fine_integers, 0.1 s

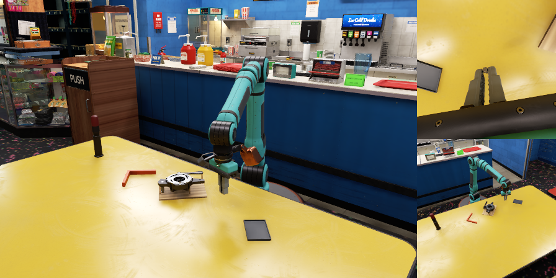R 673 69 842, -3 2 -100, -47 -88 -1, 8. Base. Camera 1694 491 1424, -85 -41 -33, -43 90 0
67265,6852,84233,-30330,7538,538,831,0,0,0

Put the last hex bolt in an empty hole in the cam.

63987,122,85501,-30096,10786,-3866,49,3,17,-1
